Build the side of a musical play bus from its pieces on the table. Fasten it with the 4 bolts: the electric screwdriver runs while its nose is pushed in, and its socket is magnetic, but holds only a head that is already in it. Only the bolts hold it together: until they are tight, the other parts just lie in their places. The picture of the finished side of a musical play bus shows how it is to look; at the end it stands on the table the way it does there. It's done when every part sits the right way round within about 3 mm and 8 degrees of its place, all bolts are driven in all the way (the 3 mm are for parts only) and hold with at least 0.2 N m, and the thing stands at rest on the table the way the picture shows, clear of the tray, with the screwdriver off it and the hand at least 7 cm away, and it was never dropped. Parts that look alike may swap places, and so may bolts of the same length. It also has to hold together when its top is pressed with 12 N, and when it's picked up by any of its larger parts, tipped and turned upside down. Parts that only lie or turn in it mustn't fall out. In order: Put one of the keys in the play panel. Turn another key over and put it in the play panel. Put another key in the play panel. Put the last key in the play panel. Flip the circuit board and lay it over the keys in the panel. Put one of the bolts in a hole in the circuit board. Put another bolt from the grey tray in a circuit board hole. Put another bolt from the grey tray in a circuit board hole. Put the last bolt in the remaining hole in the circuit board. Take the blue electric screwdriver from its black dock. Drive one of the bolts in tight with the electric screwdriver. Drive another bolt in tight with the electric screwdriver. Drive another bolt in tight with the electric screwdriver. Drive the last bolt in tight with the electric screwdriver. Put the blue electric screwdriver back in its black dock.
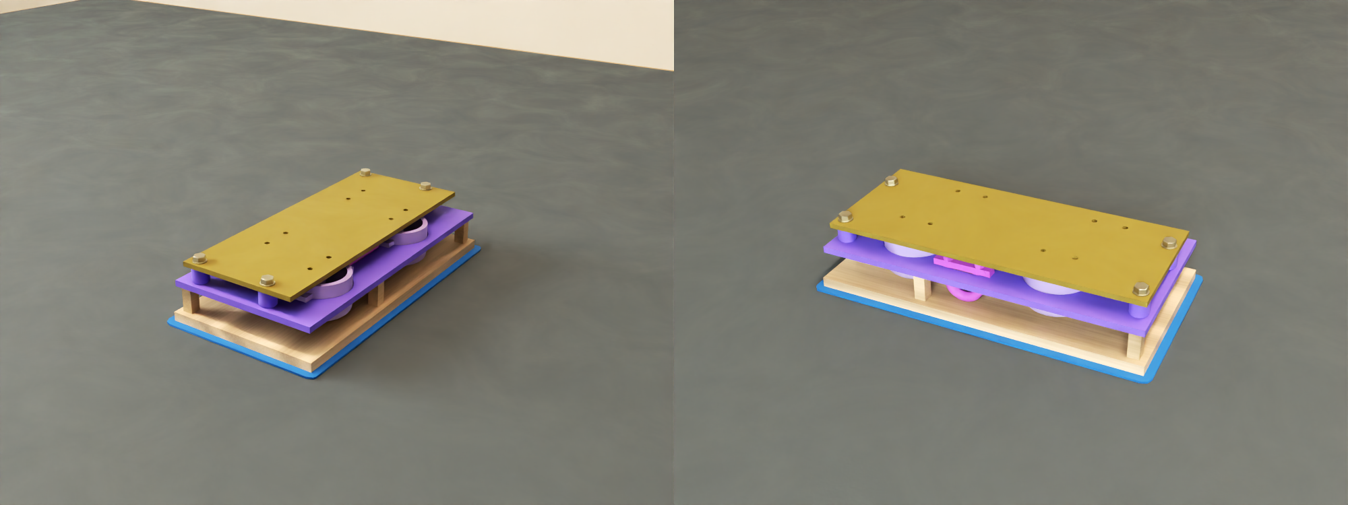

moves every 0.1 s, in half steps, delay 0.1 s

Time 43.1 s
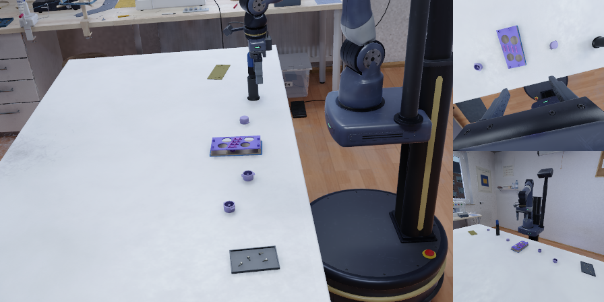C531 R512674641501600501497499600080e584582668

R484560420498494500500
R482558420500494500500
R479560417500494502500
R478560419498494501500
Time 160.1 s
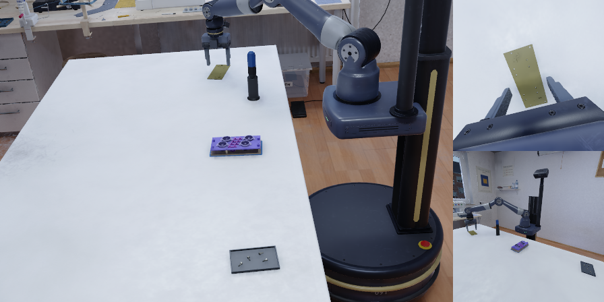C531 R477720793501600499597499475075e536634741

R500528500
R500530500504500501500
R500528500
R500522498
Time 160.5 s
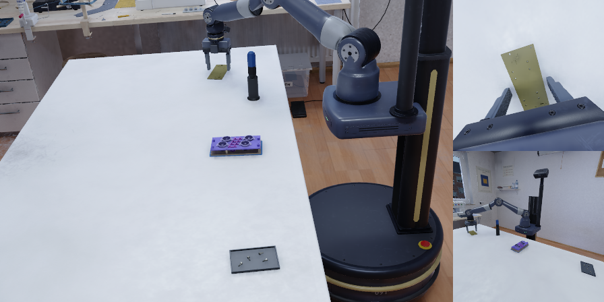C531 R477726794500600501597500475075e536636742

R502518500
R502518499
R502522499
R502518499
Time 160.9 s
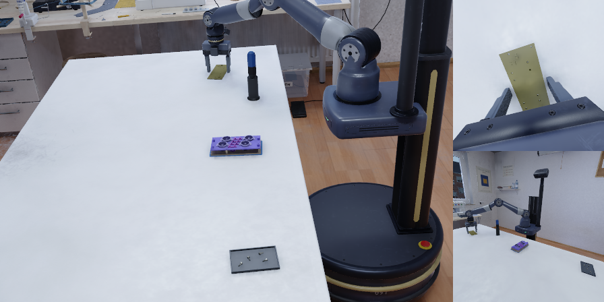C531 R476728794500600501597500475075e535637742

R502516499
R502512499
hold
R502510499
R502510499500498500460
R502510499500498500460
R502510499500500500460
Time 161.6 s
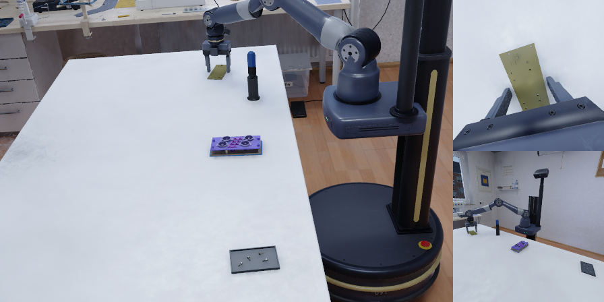C531 R476728794500600501597500476072e535637742

R502510499500500500460
R502508499500500500490
R502510499500500500490
R502510499500500500490
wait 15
R502508499
R502506500
R502502499
R500496498
R498488489
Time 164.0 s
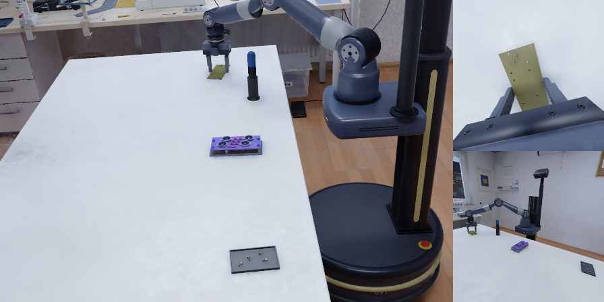C531 R477728793500600500597500476062e535637742

R497478479502498500500
R496470458502496499500
R494466437503494497500
R494464421503492497500
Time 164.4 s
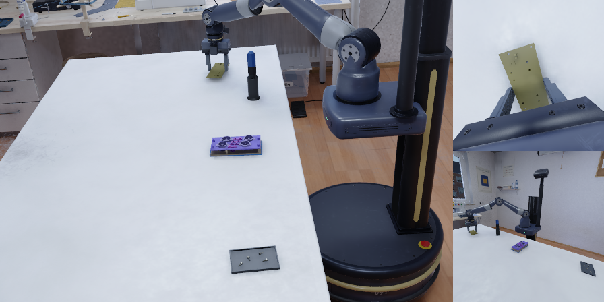C531 R476724789500600501597500477062e536632738

R495462408503490497500
R494462404503490497500
R493462402503490497500
R496466404503490495500
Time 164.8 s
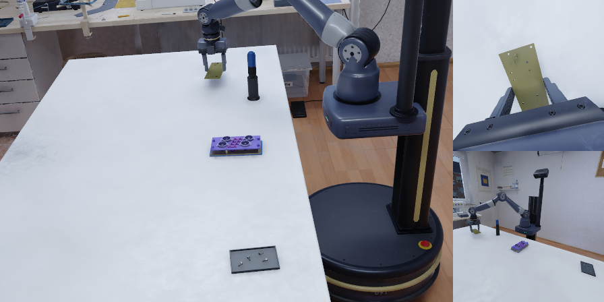C531 R474716770503600504599498484062e536619727

R498468403503490497500
R502470406503490497500
R503470400503490497500
R506478399505490497500
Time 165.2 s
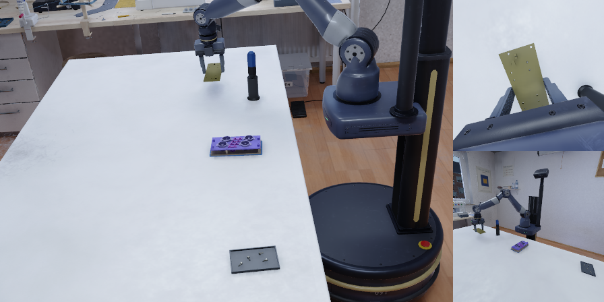C531 R473710749505600507600496491062e538610714

R508484399504490499500
R511488400504490499500
R512490398504488499500
R516494397504488499500
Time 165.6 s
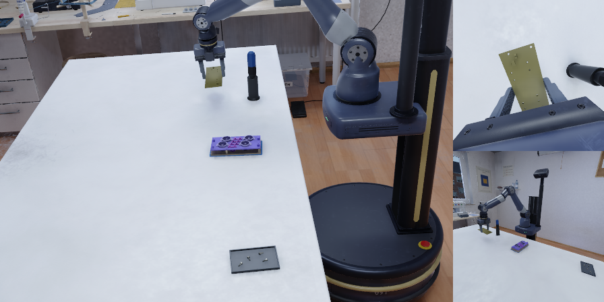C531 R474706730506599511600495498062e541603702

R521494396504488499500
R522494398504488499500
R523494396504488499500
R525494397504488501500
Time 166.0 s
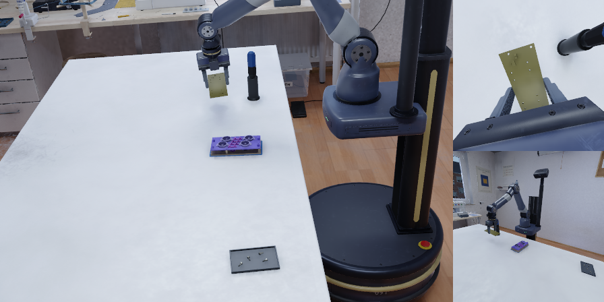C531 R478705704505599516599494508062e544598690

R526494397504488501500
R529494404504488501500
R529496404504486501500
R531498405503486503500
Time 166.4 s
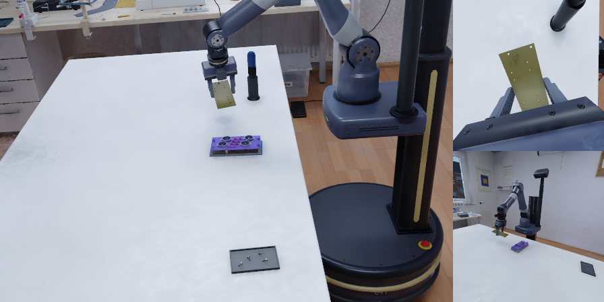C531 R483704682503598521598494517062e549596679

R533500405503486503500
R536504408503486503500
R536510408503486503500
R540516409503488503500
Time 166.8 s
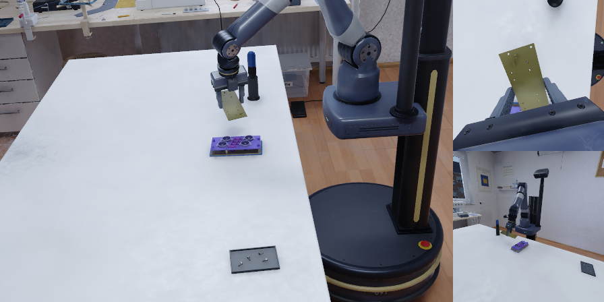C531 R490704661498597524596495527062e553594669

R545522408503486503500
R544526410503486505500
R544530412503486505500
R547532417501486504500
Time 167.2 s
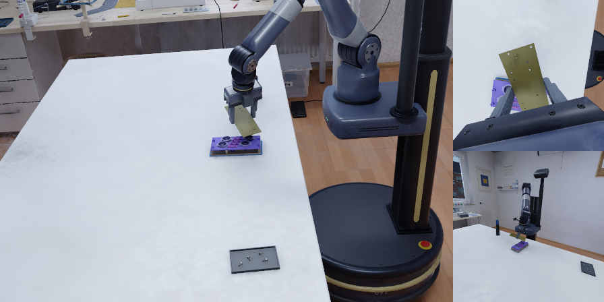C531 R499709641492596527593497537062e556596659

R548532421501484504500
R542530434501486504500
R533528448501490502500
R522524468500494502500
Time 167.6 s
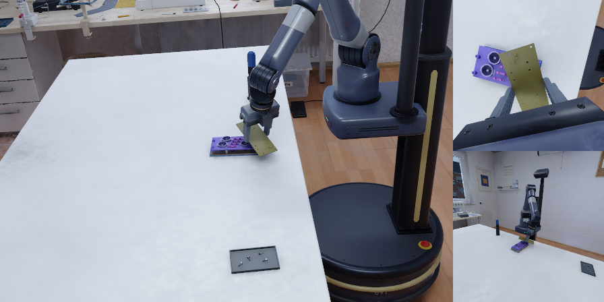C531 R509716623486595528588499547062e559599648

R512518482
R505512495
R502508499
R500504500
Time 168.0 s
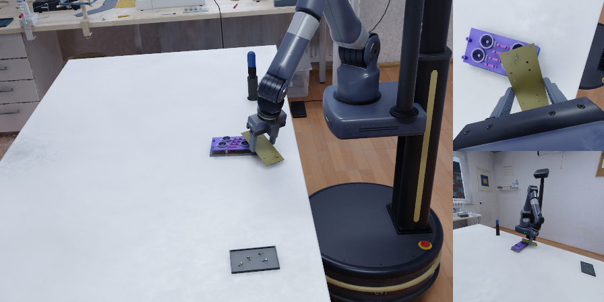C531 R512720618485595528587500549062e559601643

hold
hold
R501498502
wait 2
R500502502
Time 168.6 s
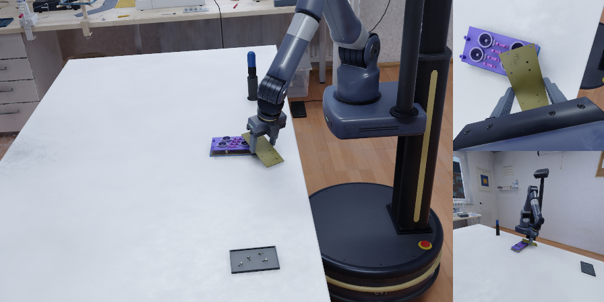C531 R512721618485595528587500549062e559602643

R500506500
R500506500
R501504502
R501506502
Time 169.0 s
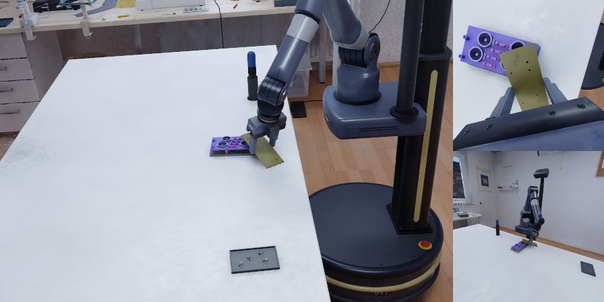C531 R511722618485595528587500549062e558602643

hold
hold
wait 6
R501506502498500500517
hold
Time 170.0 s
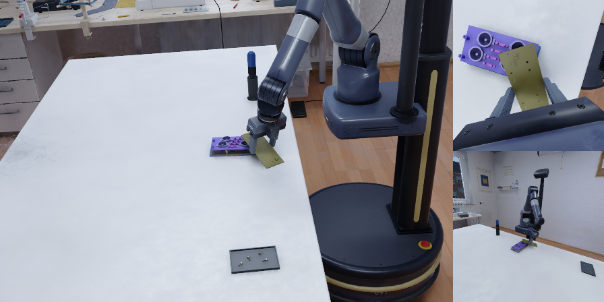C531 R511722618484595528587500549062e558602643

hold
hold
hold
hold
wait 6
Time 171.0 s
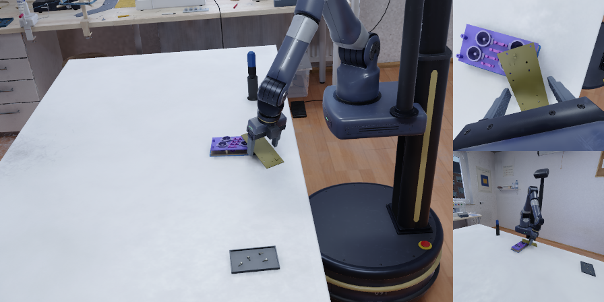C531 R512723618485595527587500549079e558603643

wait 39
R500496502
R500494502
R501490502
R501484502
R501476504501500494500
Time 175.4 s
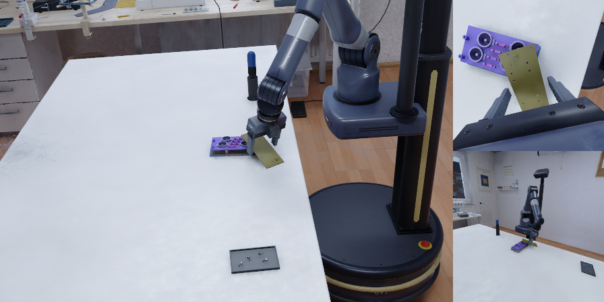C531 R511721618485595527587500549079e559602643

R498468508501502486500
R499456514500506473500
R501446521497510460500
R502440525489512450500
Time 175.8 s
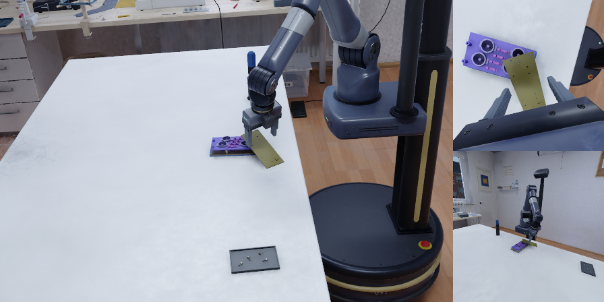C531 R511713620500596528587487547079e558600646

R500442525482512444500
R498452524475512443500
R497468522467510447500
R495480521460512451500
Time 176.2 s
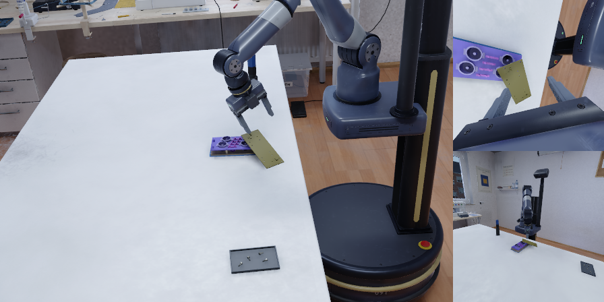C531 R511703624535593515582462543079e550602654

R493488519455514456500
R493492519447514463500
R492496517443516472500
R490504516441518480500
